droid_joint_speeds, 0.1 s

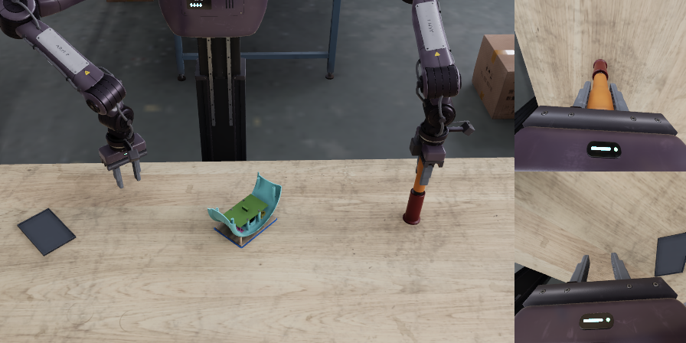R joints 80 53 -113 107 -62 -14 -73, 395 -231 123, 0 0 -100, 58 -82 0, 40. L joints 97 72 -126 75 -61 9 5, 435 541 163, 0 0 -100, 100 1 0, 35. Torso joints 838. Base. Camera 1564 95 1176, -75 1 -66, 2 100 0

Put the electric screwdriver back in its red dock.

[0.00, 0.00, 0.00, 0.00, 0.00, 0.00, 0.00, 0.63, -0.04, -0.03, 0.00, -0.04, 0.02, 0.05, 0.00, 0.52, 0.000, 0.000, 0.000, 0.00]
